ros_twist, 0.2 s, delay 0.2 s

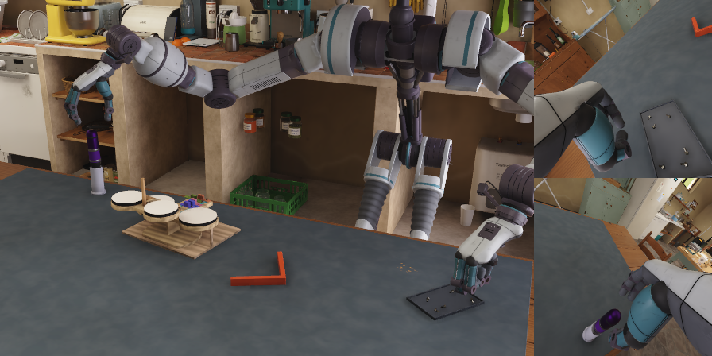R 579 -829 1015, 0 0 -100, 72 -70 0, 69, tips 22 13 153, 34 102 155, 9 103 154. L 781 362 830, 0 0 -100, -91 42 0, 0, tips 24 -44 134, 27 -72 136, 9 -54 93. Base. Camera 2017 472 1547, -84 -41 -37, -44 90 0

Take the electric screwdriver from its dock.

right_twist: {linear: {x: 0.005, y: -0.014, z: -0.125}, angular: {x: 0.00, y: 0.00, z: 0.00}}
right_gripper: {position: 0.059}
right_thumb: {thumb_x: 0.001, thumb_y: 0.020, thumb_z: 0.000}
right_index: {index_x: 0.000, index_y: -0.012, index_z: 0.000}
right_middle: {middle_x: 0.000, middle_y: -0.012, middle_z: 0.000}
left_twist: {linear: {x: 0.000, y: 0.000, z: 0.000}, angular: {x: 0.00, y: 0.00, z: 0.00}}
left_gripper: {position: 0.000}
left_thumb: {thumb_x: 0.000, thumb_y: 0.000, thumb_z: 0.000}
left_index: {index_x: 0.000, index_y: 0.000, index_z: 0.000}
left_middle: {middle_x: 0.000, middle_y: 0.000, middle_z: 0.000}
cmd_vel: {linear: {x: 0.000, y: 0.000}, angular: {z: 0.00}}
